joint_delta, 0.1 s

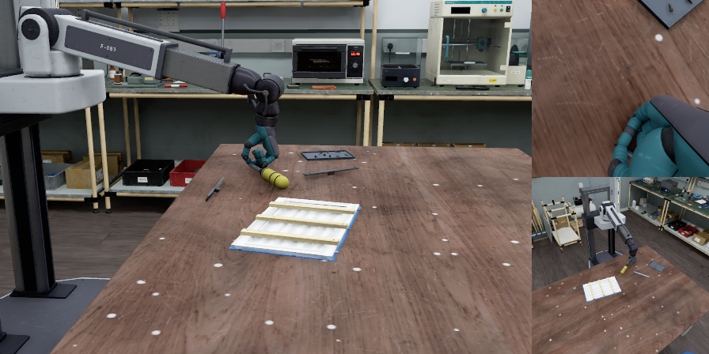R joints 7 76 165 6 -85 -33, 604 -51 772, -65 -16 -74, 64 41 -65, 0, tips 19 43 103, 20 54 102, 7 32 72, -8 29 65, -17 31 57. Torso joints 645. Base. Camera 800 -1617 1165, -9 96 -26, 100 9 0

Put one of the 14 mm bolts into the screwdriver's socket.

R501500501500500499500t500505496i501496497m500500499r500500498l501500500
